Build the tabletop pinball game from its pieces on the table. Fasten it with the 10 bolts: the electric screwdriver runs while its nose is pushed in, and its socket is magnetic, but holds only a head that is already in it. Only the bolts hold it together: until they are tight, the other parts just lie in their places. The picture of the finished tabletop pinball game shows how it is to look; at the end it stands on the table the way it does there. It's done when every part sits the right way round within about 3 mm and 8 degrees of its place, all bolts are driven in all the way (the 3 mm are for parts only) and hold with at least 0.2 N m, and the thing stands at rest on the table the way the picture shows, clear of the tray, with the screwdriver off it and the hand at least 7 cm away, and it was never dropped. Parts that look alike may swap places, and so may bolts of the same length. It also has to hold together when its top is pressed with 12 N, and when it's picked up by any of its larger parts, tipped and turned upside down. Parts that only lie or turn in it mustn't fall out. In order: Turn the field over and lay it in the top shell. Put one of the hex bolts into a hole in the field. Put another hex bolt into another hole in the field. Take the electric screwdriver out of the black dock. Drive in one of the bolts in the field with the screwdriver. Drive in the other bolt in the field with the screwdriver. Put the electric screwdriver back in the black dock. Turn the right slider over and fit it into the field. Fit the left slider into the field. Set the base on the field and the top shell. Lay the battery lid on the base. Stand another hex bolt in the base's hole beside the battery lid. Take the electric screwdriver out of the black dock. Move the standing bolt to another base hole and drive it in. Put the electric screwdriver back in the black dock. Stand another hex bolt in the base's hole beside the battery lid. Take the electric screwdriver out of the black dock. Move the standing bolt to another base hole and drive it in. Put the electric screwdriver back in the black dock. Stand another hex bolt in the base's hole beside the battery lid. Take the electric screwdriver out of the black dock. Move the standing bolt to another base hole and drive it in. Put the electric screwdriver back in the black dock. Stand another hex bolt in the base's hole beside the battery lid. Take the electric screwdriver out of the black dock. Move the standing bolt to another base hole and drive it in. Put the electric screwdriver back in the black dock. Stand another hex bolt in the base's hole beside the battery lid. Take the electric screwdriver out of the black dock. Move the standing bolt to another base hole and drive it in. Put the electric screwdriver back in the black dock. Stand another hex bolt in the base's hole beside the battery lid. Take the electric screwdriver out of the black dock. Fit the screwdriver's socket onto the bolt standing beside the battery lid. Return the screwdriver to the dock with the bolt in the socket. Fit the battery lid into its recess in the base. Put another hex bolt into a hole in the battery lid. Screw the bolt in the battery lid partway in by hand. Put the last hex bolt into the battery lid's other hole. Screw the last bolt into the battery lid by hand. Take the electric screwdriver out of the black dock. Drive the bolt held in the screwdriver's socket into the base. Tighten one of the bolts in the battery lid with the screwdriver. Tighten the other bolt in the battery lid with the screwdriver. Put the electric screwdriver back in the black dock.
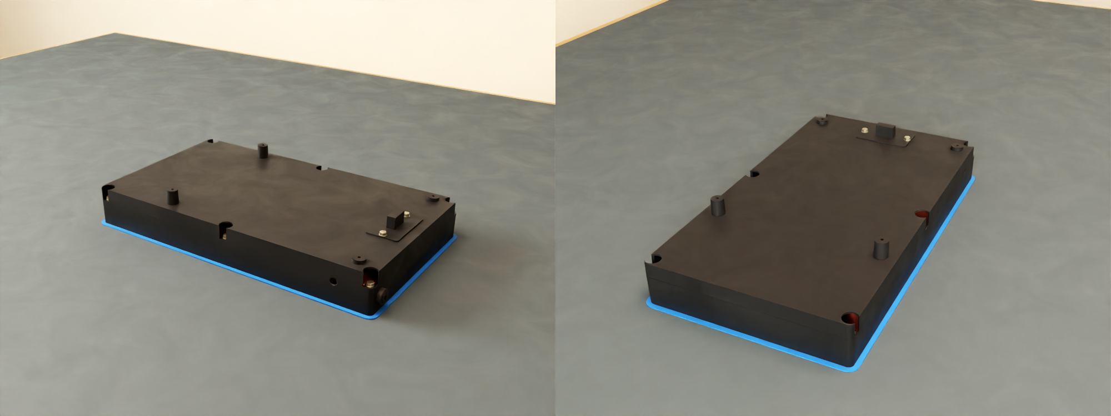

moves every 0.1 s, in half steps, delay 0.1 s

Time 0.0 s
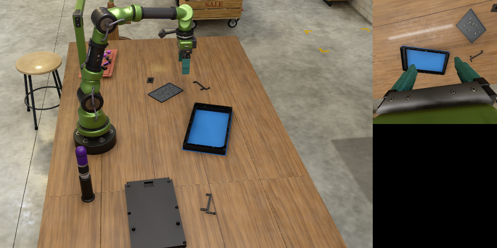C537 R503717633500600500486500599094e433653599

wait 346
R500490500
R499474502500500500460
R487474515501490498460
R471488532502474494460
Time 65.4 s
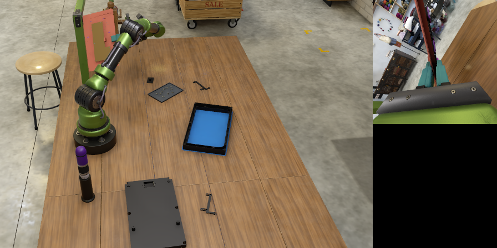C537 R418732718407533514533567566013e451682642

R499534497451516509500
R499538497455516509500
R499542497458516507500
R499544497462512507500
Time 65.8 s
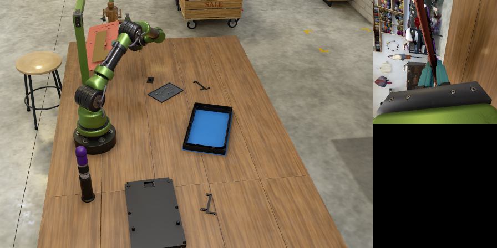C537 R418739718406532514535588531013e449684645

R498544499467510506500
R500544500473510504500
R503546499480508504500
R501548498486506504500
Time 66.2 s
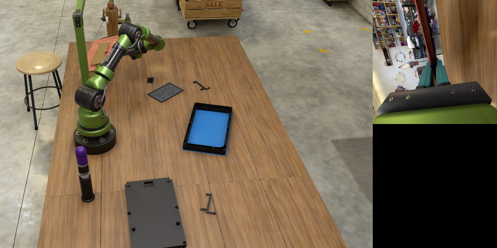C537 R418749718407533514533594504013e449688649

R501548498491504501500
R501544498496502501500
R501542498
R501542498
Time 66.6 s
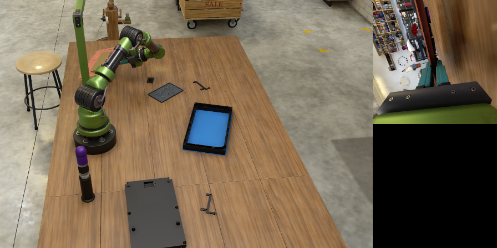C537 R418760717407532515532595495013e450693651

R500542500
R500530500
R500512500
hold
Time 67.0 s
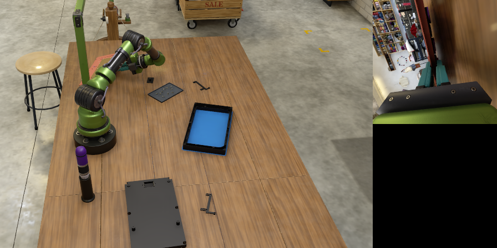C537 R418768717407532515532595496013e451699653

hold
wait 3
R500498500499500502514
R500498500499500504505
R500498500501500504524
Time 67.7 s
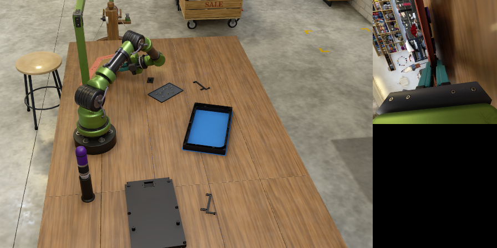C537 R418768717406532515532595495013e451699654

R500500500502500507500
R498500499501500509540
R498500499501500509529
R498498499502500507534
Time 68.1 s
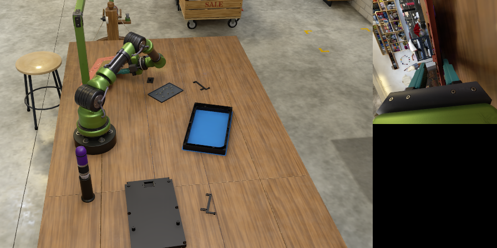C537 R418768717405527515527596496048e452701654

R498498499502500507500
R497498501500500506525
R497498501500500506500
R500498500502500507500
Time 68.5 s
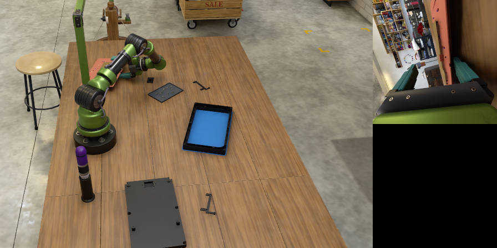C537 R418768717404523515522597497094e453703654

R500500500502500507500
R500500500502500507500
hold
R500500500499500502500
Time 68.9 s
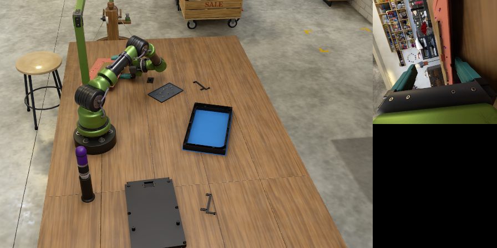C537 R418768717403518515517598498094e455705654

hold
hold
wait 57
R508500501
R523500499
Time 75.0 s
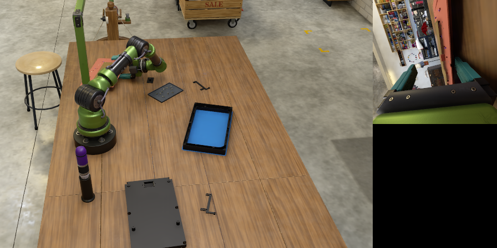C537 R418768717403517515517599497094e455706654

R537488495500498500500
R545472491
R533456481500486494500
R515446467501468485488
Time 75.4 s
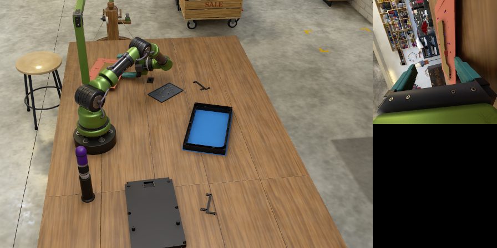C537 R426764716402518513518598498094e458706652

R498452461500456481500
R486472460500450479500
R481488460503446478500
R483494463507446479500
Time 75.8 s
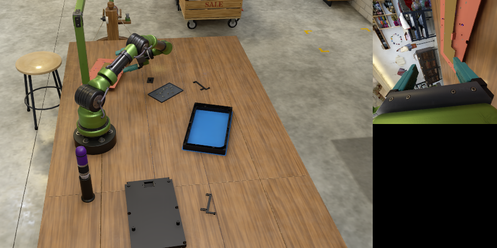C537 R425755707407532481532595507083e455702652

R483498467509448480500
R485500470511448480500
R488502473512448481500
R493502477514448482500
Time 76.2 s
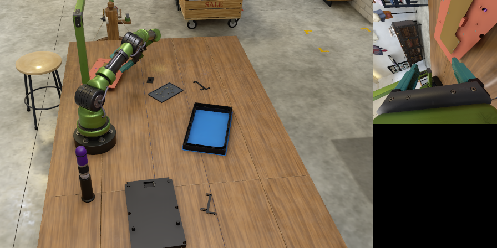C537 R422755700427548451539588528082e449702656

R494502481514448482500e475496511
R494504487516448484500
R495506490519448487500e475490507
R497506491520448490500
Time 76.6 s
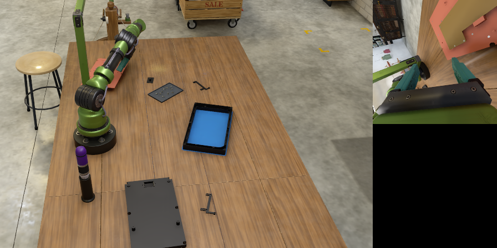C537 R421755697457562435533578553082e442701659

R498504493520448490500
R494504498521448492500e485478495
R492504504523450495500
R493504508522450497500e496482492
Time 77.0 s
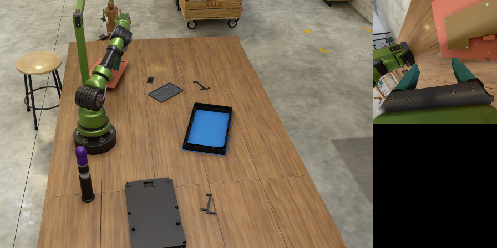C537 R420756696487575435512566574082e438696658

R492502512523448501500
R494502517522450503500e499482491
R491502520522450503500
R489502520522450505500
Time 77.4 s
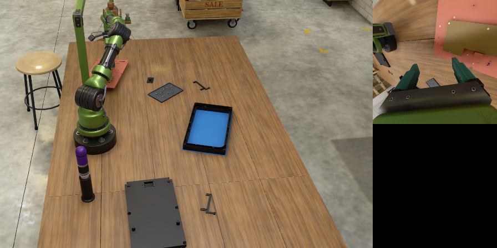C537 R418757699510585449481552583082e437692656

R489502522520450509500
R488502525520450511500
R487504527519450512500e516494488
R486504529518450514500
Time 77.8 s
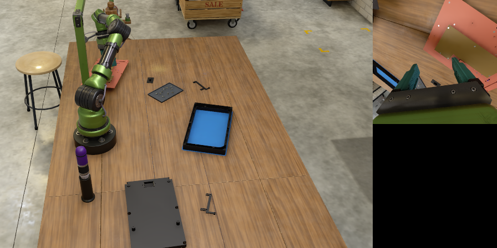C537 R415758704520593469446537576082e437688654

R483504532515450518500
R480506536515448518500
R482510536513450519500
R480510536510452520500
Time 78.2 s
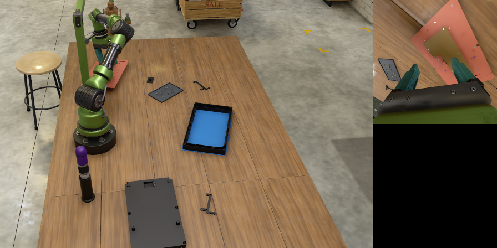C537 R412759712516598488417520552082e441688652

R480510536508456520500e517524507
R481510532507460517500
R486518523504468514500
R491526516501478509500
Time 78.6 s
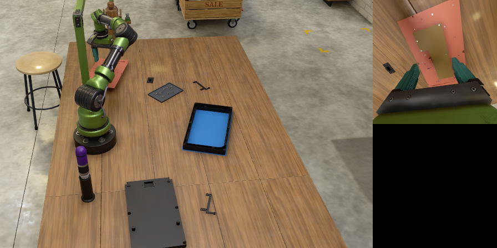C537 R407761719505600497403506523082e443692654

R494528511501488504500
R497526503501496503500
R500516500
R500506500
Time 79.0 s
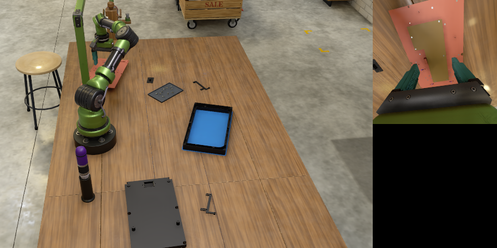C537 R406767720502600498401502515082e444696656

hold
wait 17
R500506500500500500496
R499518502
R497532501
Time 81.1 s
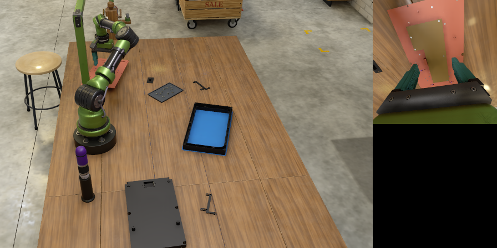C537 R406768721502600498401502515082e445697656

R496538499500498500506
R498538499e506524508
R500528500
R500516500
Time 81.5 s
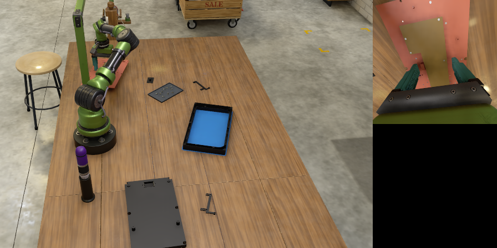C537 R406775721502600498401502514082e445701657

R500508500
hold
hold
hold
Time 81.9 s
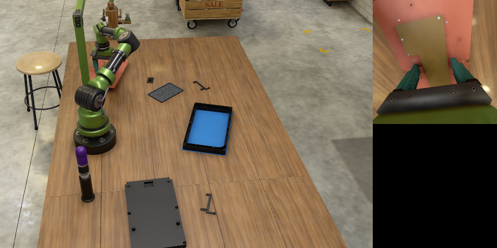C537 R406778721502600498401502514078e445702658

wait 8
R500500500500500500460
R500500500500500500460
R500500500500500500460
hold
R500500500500500500460
R500500500500500500490
R500500500500500500490
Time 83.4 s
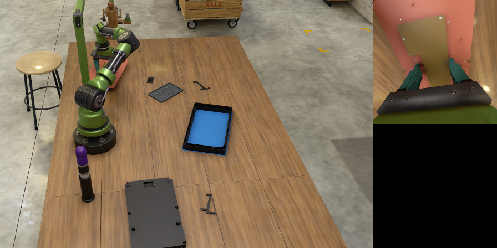C537 R406778721502600498401502514067e445702658

R500500500500500500490
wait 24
R500498500
R500486500
R503470499
R513456494
R526448483
R550454468e540466460
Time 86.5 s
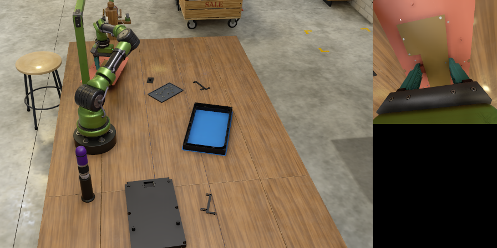C537 R407772720502600498401502514067e446698656

R572466454
R586478444501502498500
R587486438
R588492436e559480429
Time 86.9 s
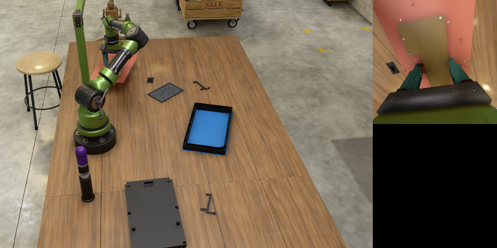C537 R422764711503600499401503515067e457690645

R589494434
R585494431
R582496430
R582498430e534488421
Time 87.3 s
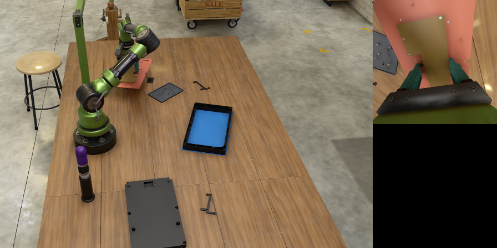C537 R441763696503600499401503515067e469686627

R582500430
R582500428
R582500428499502497500
R580502427e511494420
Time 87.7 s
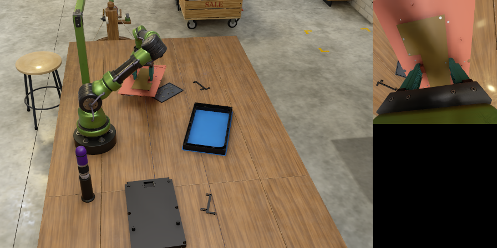C537 R459763681503600499401503515067e475683609

R579500425
R580498427
R585496433
R589496439e500504441
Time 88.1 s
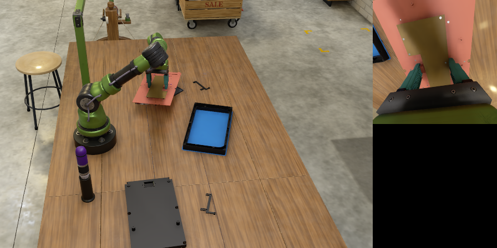C537 R477763665504600498401504516067e477681591

R590498443501502498500
R588500442
R585500439
R585500439e500512462
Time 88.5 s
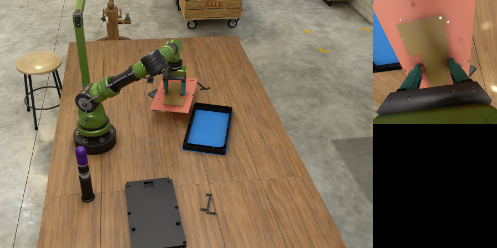C537 R497762651504600499401504516067e476682580

R586500437
R584500435
R585500433
R584502430501502498500e506520477
